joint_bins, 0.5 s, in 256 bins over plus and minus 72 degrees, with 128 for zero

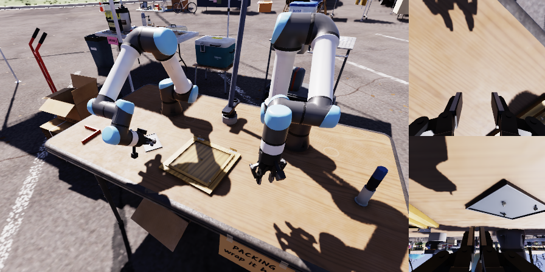R joints 3 30 95 75 87 3, 469 -253 71, -76 2 -65, -3 -100 1, 6. L joints -9 2 118 120 90 -150, 532 361 151, 0 0 -100, 63 -78 0, 40. Camera 1122 430 773, -70 -39 -60, -47 88 -3

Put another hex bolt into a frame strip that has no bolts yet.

149 121 128 152 129 138 11 128 128 128 128 128 128 119
